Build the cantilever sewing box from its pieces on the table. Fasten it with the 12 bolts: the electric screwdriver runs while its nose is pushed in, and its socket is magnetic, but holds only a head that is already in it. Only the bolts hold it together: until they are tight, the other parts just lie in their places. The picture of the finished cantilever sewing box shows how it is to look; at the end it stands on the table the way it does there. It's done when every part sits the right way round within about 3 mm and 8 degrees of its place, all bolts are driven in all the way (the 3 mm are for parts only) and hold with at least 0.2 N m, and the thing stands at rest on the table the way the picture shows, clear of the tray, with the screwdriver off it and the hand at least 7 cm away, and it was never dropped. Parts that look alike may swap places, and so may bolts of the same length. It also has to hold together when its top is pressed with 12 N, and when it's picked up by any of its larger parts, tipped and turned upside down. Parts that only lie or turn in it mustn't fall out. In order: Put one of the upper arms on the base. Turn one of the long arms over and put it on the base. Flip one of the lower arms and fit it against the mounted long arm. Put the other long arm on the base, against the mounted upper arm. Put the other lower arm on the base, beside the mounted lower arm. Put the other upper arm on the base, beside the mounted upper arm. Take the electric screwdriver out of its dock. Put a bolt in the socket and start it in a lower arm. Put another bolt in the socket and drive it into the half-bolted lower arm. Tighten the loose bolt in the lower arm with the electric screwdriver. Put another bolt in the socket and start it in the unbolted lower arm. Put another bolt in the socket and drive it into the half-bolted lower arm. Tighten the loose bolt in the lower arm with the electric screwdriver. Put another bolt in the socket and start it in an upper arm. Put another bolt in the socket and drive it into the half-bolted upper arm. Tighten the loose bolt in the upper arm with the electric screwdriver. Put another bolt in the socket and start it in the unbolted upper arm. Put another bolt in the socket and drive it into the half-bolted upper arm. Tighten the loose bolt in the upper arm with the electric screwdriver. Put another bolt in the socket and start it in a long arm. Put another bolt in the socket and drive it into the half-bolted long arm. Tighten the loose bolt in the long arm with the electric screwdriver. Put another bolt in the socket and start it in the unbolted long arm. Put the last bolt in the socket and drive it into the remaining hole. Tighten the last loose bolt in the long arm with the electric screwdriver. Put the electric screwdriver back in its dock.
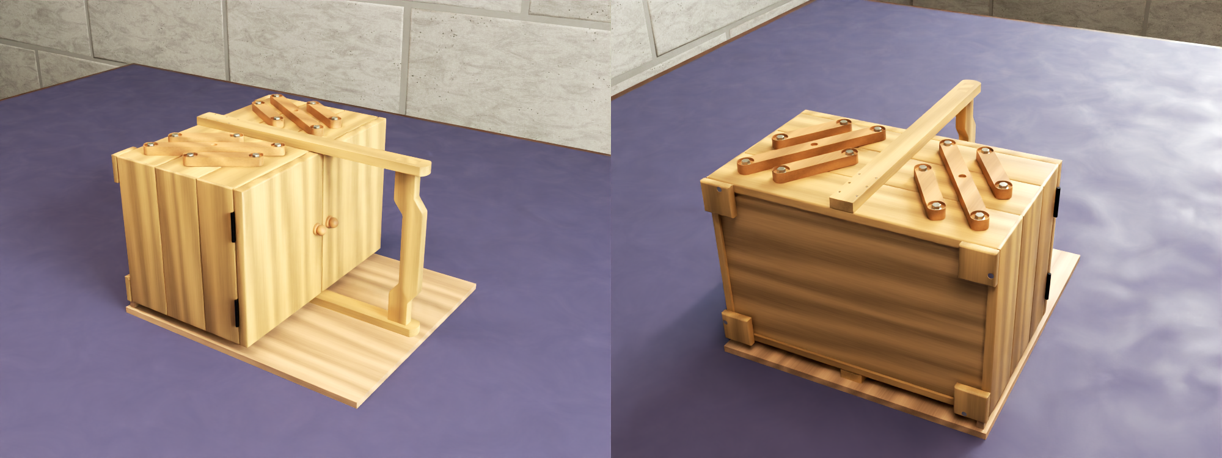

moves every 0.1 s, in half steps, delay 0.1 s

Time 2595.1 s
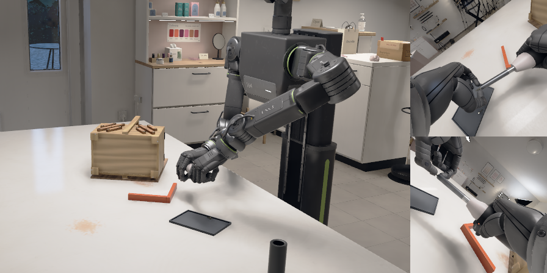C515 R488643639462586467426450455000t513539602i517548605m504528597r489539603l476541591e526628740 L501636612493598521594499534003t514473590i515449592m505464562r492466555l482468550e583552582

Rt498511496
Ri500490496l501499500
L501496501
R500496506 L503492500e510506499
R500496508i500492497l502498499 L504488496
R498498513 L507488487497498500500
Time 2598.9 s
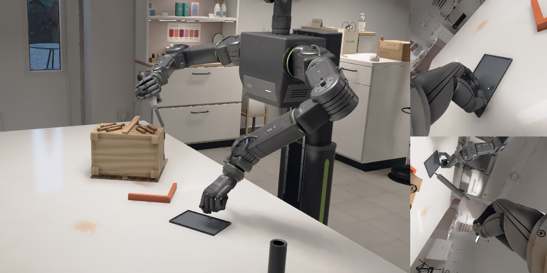C515 R445586680440532426570476433000t513538602i517547604m504528597r489539603l476540591e474562798 L510653598501600500583500555003t514473590i515449592m505464562r492466555l482468550e584563583

R438486556513468534500t498512495i500491497
R439488558515470536500
R439488555515470536500
R439488552513470534500
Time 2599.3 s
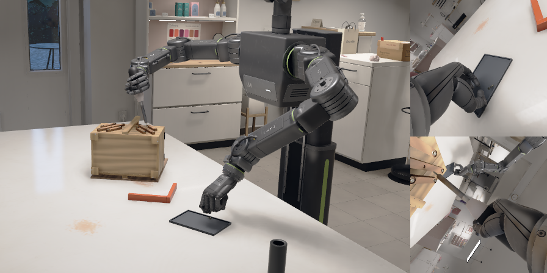C515 R435584689449525418584496446000t513539602i517547604m504528597r489539603l476540591e474558800 L510653598501600500583500555003t514473590i515449592m505464562r492466555l482468550e584563583

R444490548512472530500
R455496540511476526500
R467502529509484519500
R481506518507490513500
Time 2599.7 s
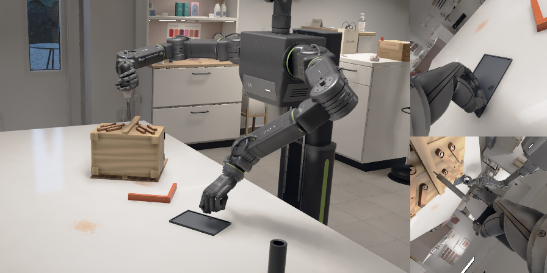C515 R427582696458522412591513460000t513539602i517547604m504528597r489539603l476540591e473557798 L510653598501600500583500555003t514473590i515449592m505464562r492466555l482468550e584563583

R490506510
R497504503
hold
hold
